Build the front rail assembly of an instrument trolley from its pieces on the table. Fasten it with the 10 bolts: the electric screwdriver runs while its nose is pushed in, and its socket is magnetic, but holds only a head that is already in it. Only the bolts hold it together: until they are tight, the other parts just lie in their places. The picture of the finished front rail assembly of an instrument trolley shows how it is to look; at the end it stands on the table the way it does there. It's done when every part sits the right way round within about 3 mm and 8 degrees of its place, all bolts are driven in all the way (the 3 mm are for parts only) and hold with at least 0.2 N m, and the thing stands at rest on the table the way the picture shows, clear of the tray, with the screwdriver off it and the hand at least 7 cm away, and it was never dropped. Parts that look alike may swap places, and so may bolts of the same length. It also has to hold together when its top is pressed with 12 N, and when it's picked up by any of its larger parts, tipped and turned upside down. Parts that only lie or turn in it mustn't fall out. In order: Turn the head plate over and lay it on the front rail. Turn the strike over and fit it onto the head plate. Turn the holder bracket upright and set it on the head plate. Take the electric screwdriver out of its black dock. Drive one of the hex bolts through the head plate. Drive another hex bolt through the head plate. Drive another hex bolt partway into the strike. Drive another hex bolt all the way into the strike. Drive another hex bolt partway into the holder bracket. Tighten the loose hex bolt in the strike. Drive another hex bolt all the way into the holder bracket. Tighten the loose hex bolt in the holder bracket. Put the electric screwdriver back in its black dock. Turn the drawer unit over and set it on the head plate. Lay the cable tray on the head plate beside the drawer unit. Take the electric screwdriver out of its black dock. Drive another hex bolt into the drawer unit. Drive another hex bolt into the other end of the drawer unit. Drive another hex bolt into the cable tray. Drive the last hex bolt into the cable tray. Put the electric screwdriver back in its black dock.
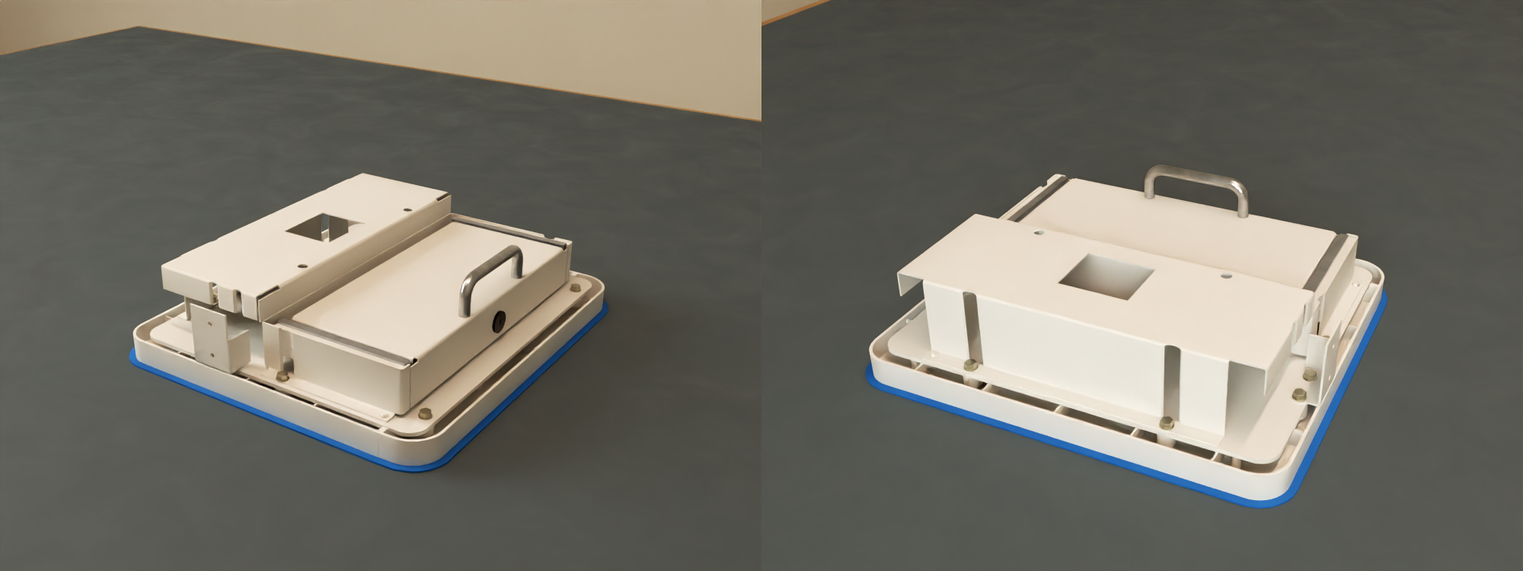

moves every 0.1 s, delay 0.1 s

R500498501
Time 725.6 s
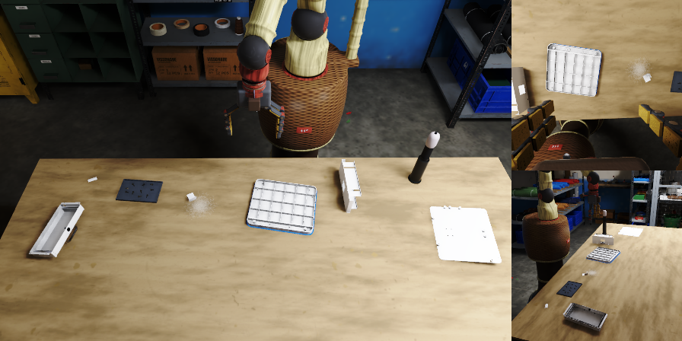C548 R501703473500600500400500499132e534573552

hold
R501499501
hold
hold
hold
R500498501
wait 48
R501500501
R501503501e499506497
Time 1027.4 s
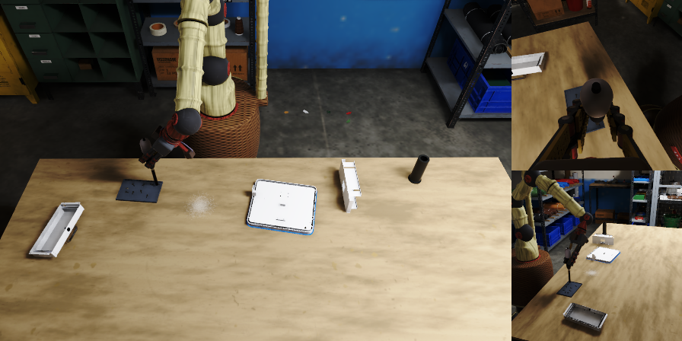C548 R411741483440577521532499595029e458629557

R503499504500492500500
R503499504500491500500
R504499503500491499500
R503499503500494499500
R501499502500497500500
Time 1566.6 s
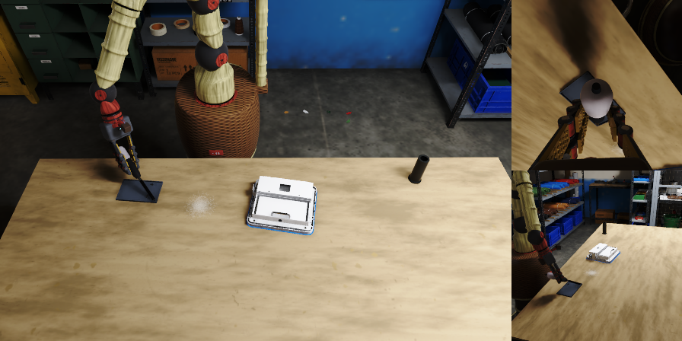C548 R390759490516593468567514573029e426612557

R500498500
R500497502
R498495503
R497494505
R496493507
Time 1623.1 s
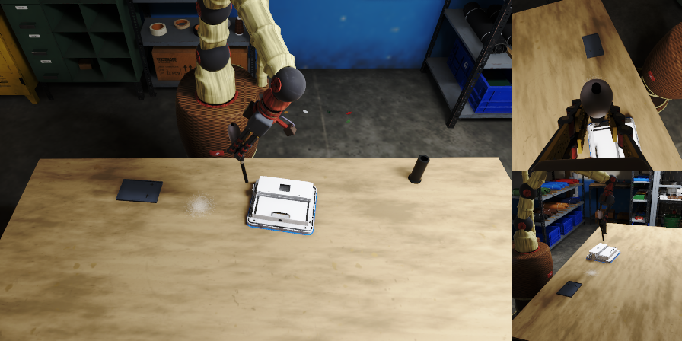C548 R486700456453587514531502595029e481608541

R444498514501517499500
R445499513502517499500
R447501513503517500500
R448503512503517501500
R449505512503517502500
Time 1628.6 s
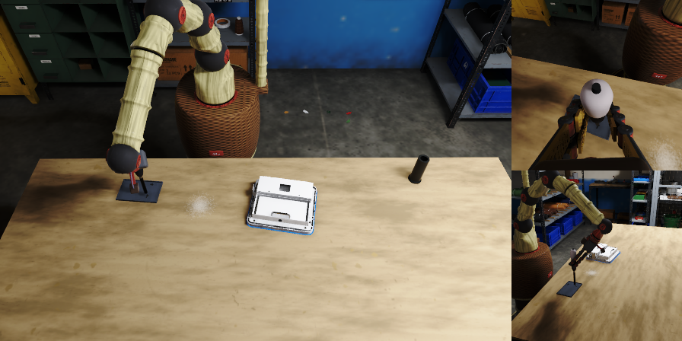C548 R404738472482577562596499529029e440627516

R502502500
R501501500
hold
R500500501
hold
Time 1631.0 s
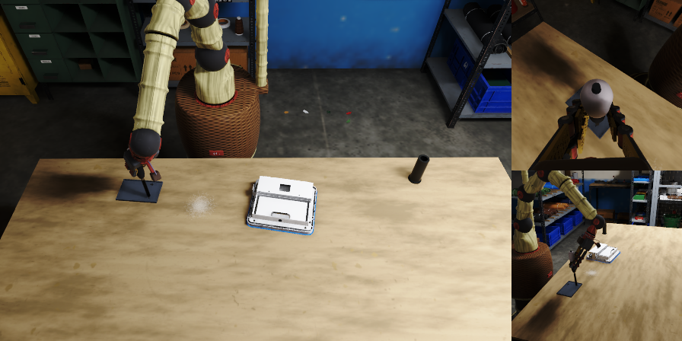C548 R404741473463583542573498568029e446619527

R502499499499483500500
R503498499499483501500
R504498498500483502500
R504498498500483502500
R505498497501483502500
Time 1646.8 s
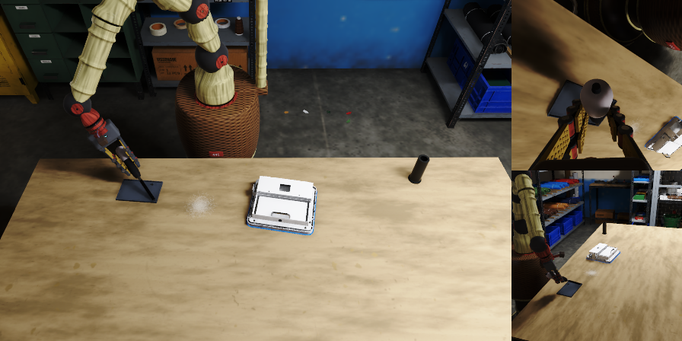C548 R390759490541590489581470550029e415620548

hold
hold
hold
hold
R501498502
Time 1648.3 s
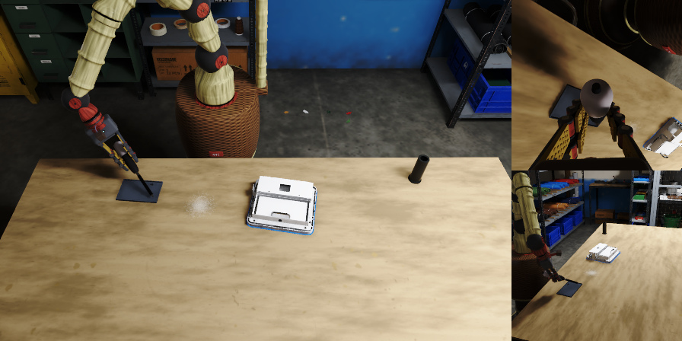C548 R388756493541591489581470550029e415618550

hold
hold
hold
hold
hold
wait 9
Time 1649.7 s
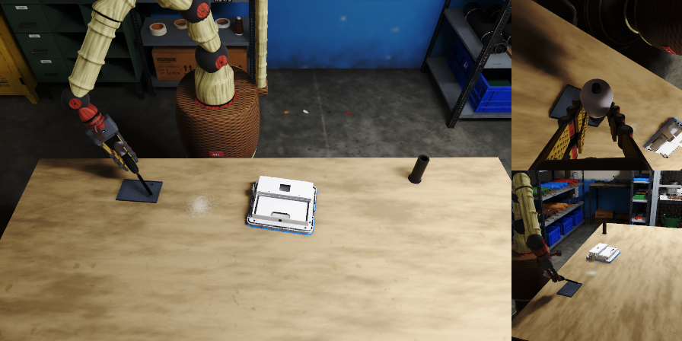C548 R388756493541591489581470550029e415618550

hold
hold
hold
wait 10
R501497501
R503491501498498501500
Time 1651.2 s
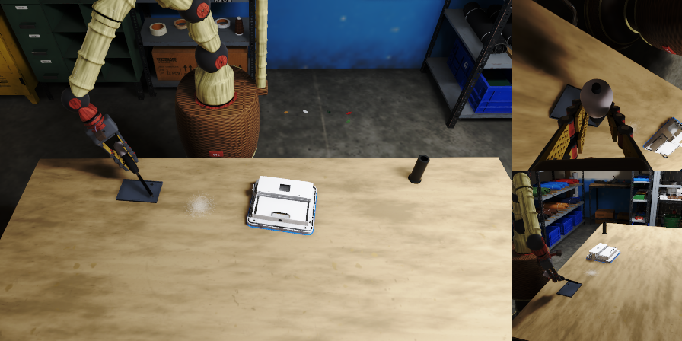C548 R388756493541591489581470550029e415618550

R507484500496495502500
R518483499492489505500
R530486498488483507500
R539486497485479509500
R542485496484477511500
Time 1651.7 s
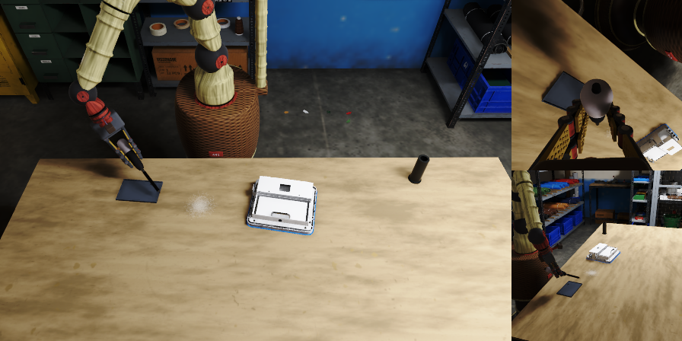C548 R396751492537592485574481565029e424613555

R543483494485476512500
R544482492485476512500
R546482491486475512500
R549483492486475513500
R551483491486476513500
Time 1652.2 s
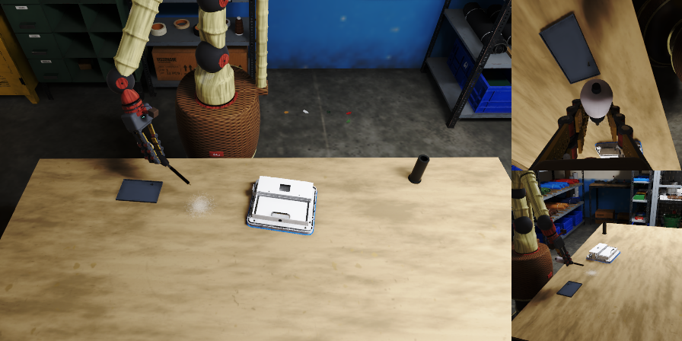C548 R419743488525593473539516591029e445606568

R553484490487476514500
R552484491489476514500
R552483492490477513500
R552483493490479513500
R553483493490479513500
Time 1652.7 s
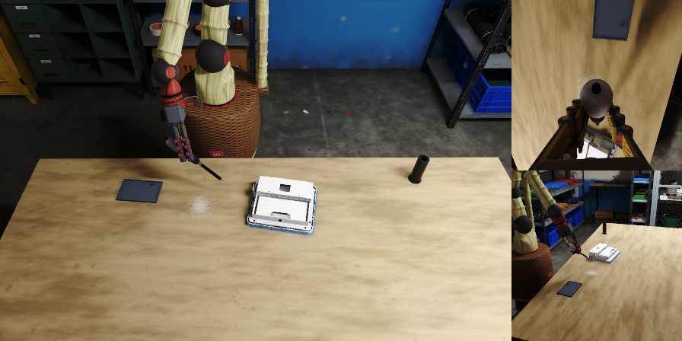C548 R447736484515591461490540591029e459603585

R553483494492480513500
R553484494493481514500
R550486495494482513500
R547488497494484511500e497502503
R547488499495485510500e496509505
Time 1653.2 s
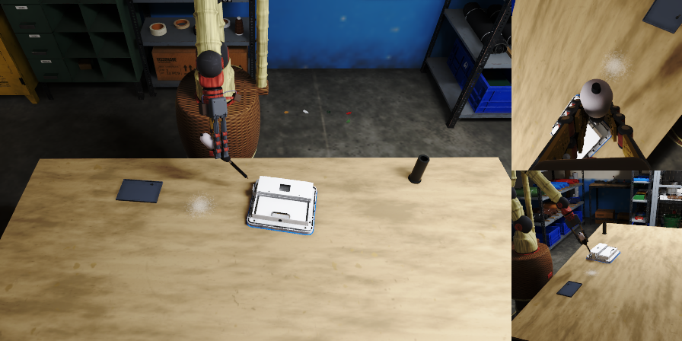C548 R475729481505588452448544574029e459600593

R551488499495484512500
R554488498495483513500
R555491499495483513500e503509486
R553494502496484513500
R552493504496485514500
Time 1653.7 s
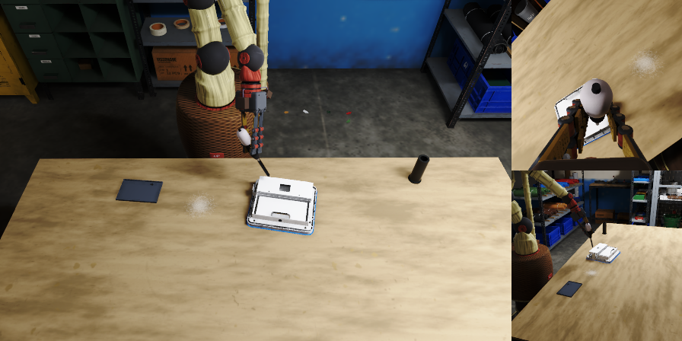C548 R502724480499583444420533550029e458605591

R552490504496485514500
R552493505497485514500
R552496506497485513500
R551500506497486513500
R544506506498488512500
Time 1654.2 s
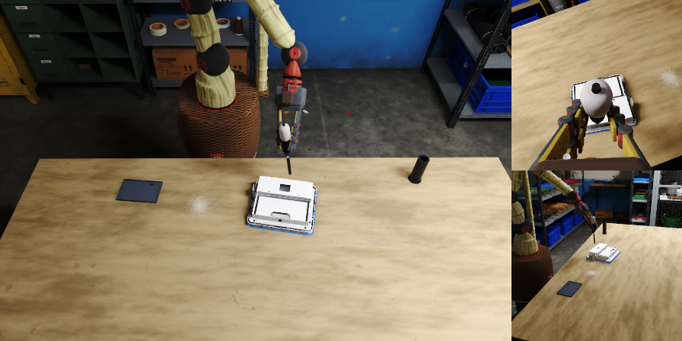C548 R530722482493578438404511525029e469607581

R528516504499492508500
R513523502499496503500
R502524501
R498517502
R497508502
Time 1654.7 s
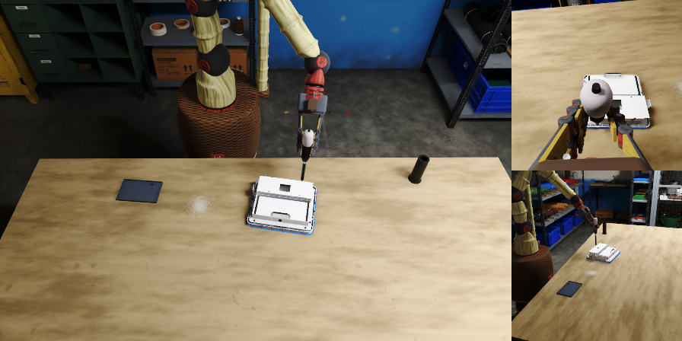C548 R545731483491575435401499513029e483611573

hold
R499498501500500500500
hold
hold
R499497501
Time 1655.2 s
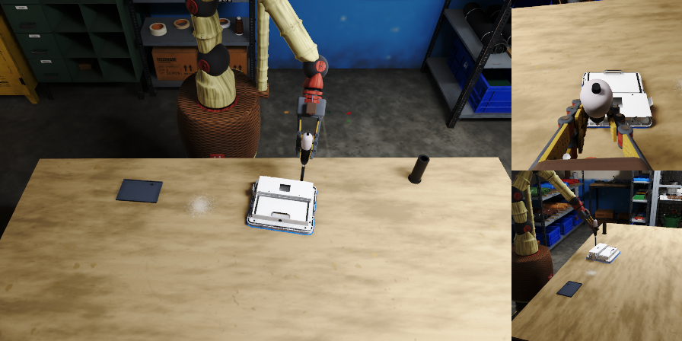C548 R544734484491575435401499512029e484612573

hold
hold
hold
hold
hold
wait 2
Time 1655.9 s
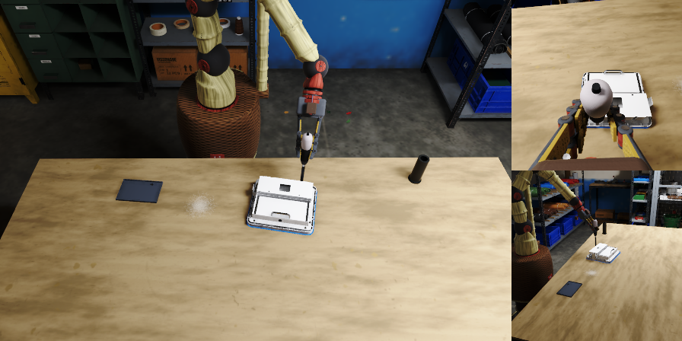C548 R544734484491575435401499513029e484612573

hold
hold
hold
hold
hold
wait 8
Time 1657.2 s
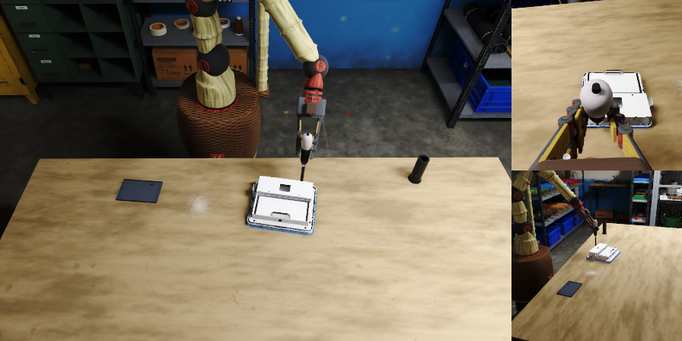C548 R544734484491575435401499513029e484612573

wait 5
R499498500
R498499498
R497500495
R497501495
R498502497
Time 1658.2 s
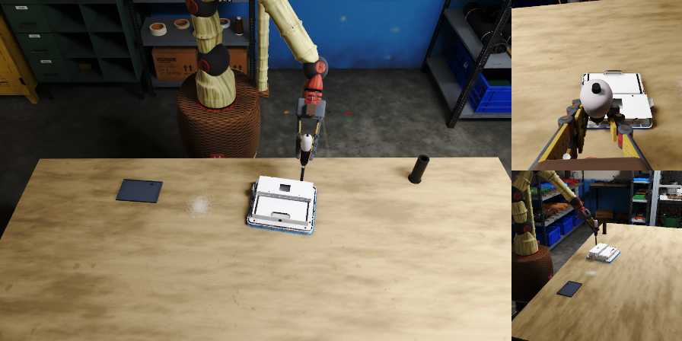C548 R544735482491575435401499513029e484612572

hold
hold
hold
hold
hold
hold
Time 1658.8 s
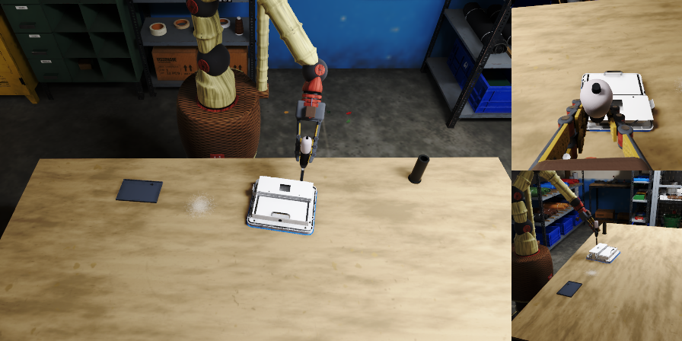C548 R544736481491575435401499512029e485613571

hold
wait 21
R499498501
R498499501
R498500501
R499501501
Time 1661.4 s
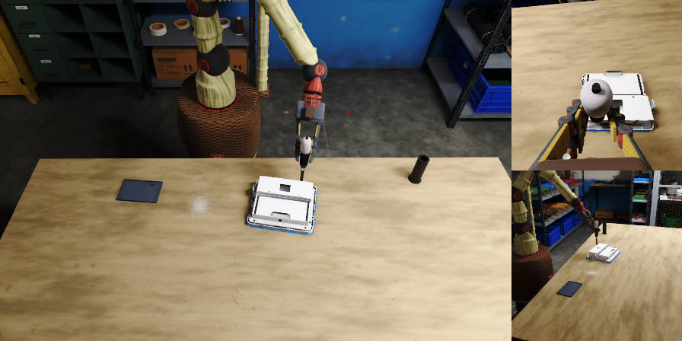C548 R543736481491575435401499512029e485613571

R500501502
R499501502
R499501501
R499501501
R499498501
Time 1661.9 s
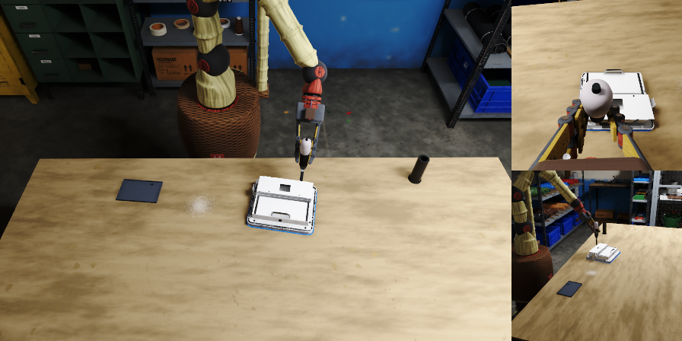C548 R543738481491575435401499513029e486614571

hold
hold
hold
hold
hold
hold
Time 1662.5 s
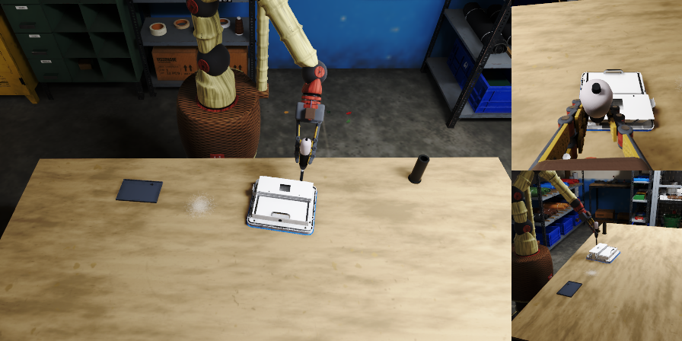C548 R543738481491575435401499513029e486614571

hold
hold
hold
hold
hold
hold
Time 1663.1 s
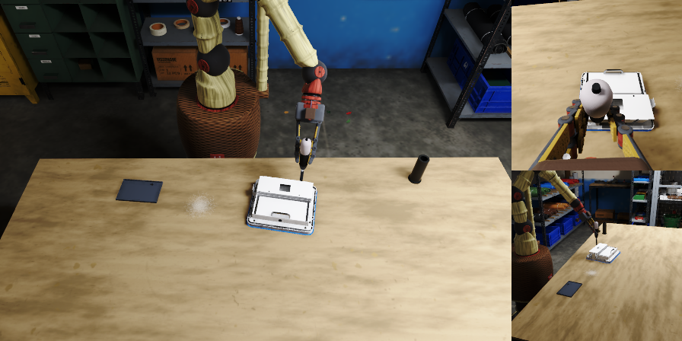C548 R543738481491575435401499513029e486614571

hold
hold
hold
hold
hold
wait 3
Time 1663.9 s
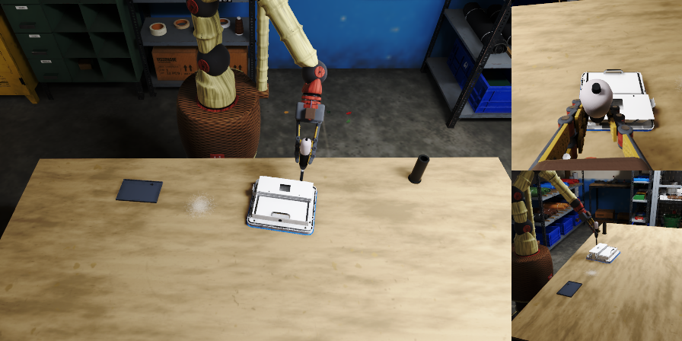C548 R543738481491575435401499513029e486614571

hold
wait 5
R499498500
R499498499
hold
R499498499
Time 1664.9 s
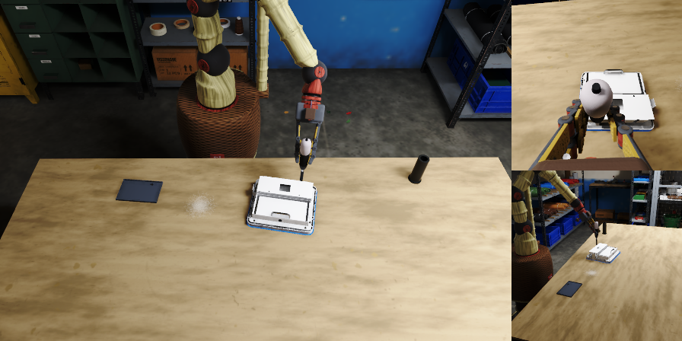C548 R543738481491576435401499512029e486614570

R499499501
R499499503
R500498503
R501498501
R500498500
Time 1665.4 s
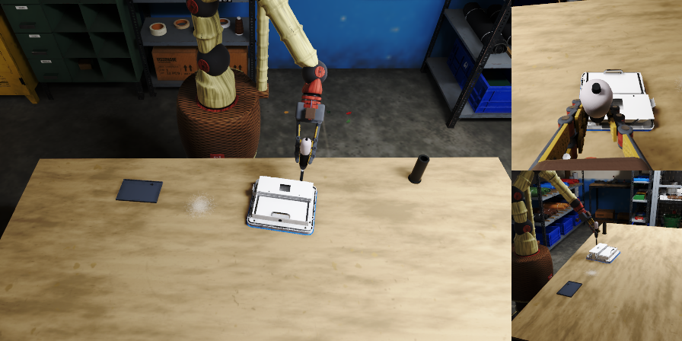C548 R543738481491575435401499513029e486614571

R497499501
R495499501
hold
hold
hold
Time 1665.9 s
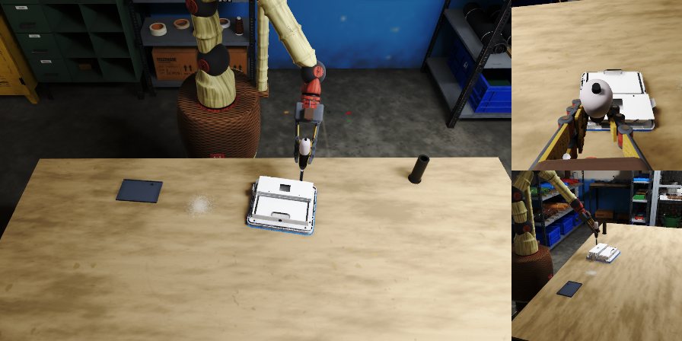C548 R543738481492575435401500512029e485614571

hold
Re499507501
hold
hold
R498498501
hold
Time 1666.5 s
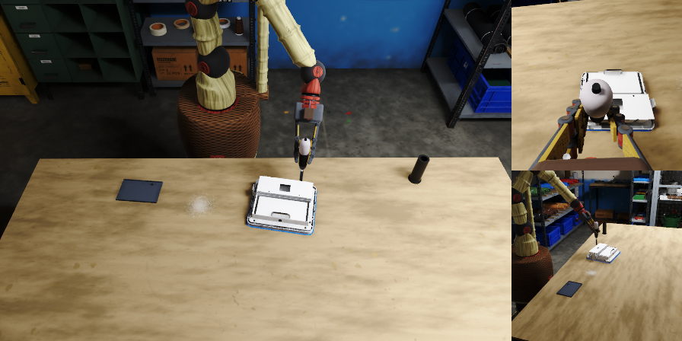C548 R543738481492575435401500512029e484615572

hold
hold
hold
hold
hold
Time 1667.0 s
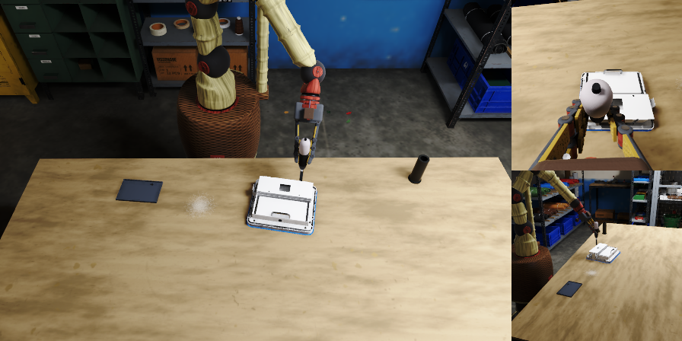C548 R543738481492575435401500512029e484615572

hold
hold
hold
hold
hold
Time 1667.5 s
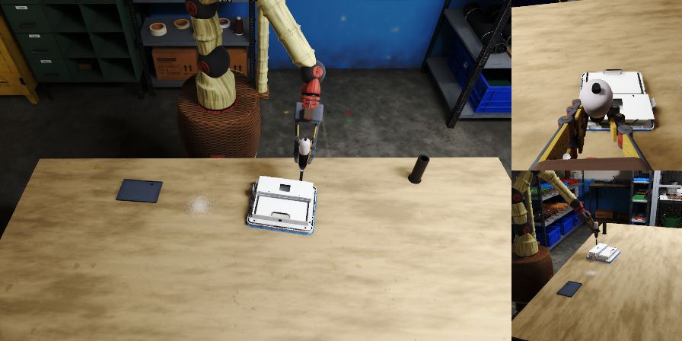C548 R543738481492575435401500512029e484615572

hold
hold
hold
hold
R499499501
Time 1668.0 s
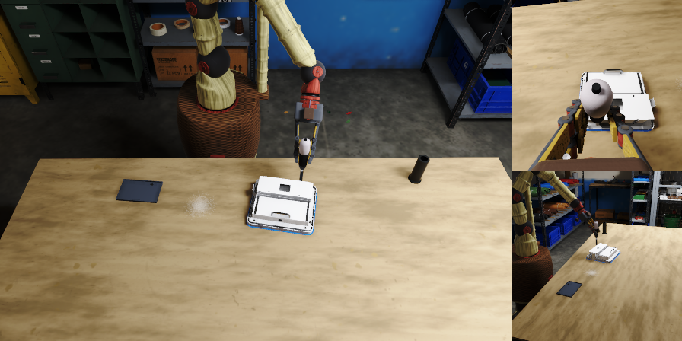C548 R543738481492575435401500512029e484615572

R500500501
R501501501
R501502501
hold
hold
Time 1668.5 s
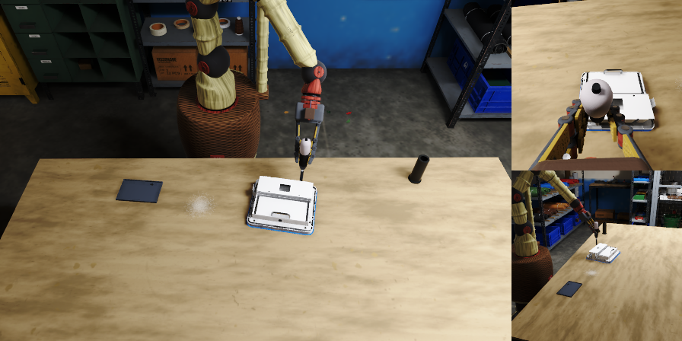C548 R543738481491575435401499513029e485615571

R498501501
R498502501
hold
hold
R500502501
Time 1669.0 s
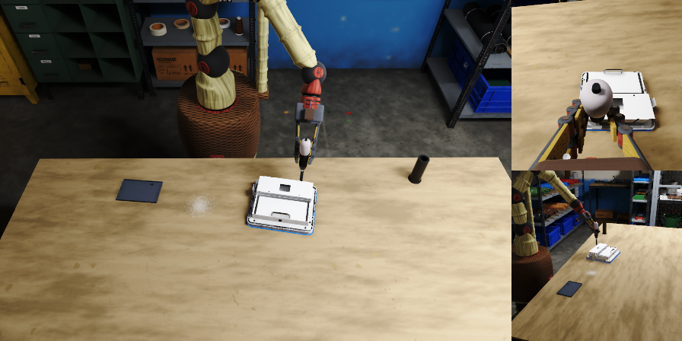C548 R543738481491575434401499513029e485615571

R499502501
hold
hold
hold
R499502501
